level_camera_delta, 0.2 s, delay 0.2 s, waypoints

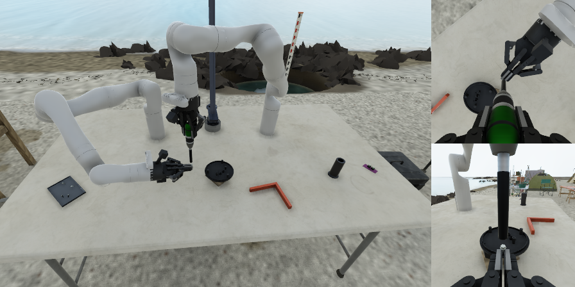R -108 620 616, 92 19 34, 35 0 -94, 2. L -86 439 624, 0 100 0, -87 0 49, 30. Camera 741, 1 62 78, 100 -2 0

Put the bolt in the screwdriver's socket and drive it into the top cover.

R500499500500500501498 L502514501500499500470
